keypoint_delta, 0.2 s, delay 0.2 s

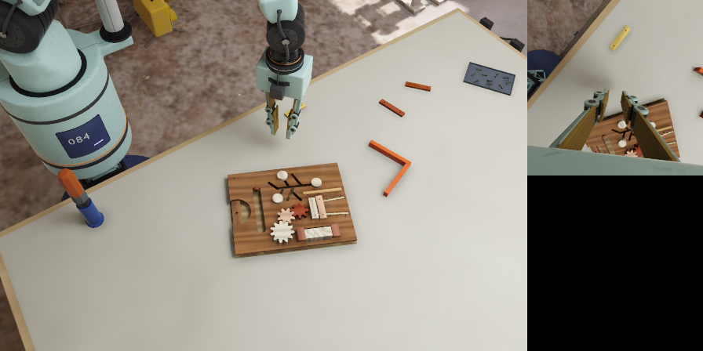R 39 1006 823, 0 100 -2, 94 0 -35, 32. Base. Camera 1103, -1 83 55, 100 1 0

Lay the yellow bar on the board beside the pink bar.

R487520525503501506502500503 B500500500
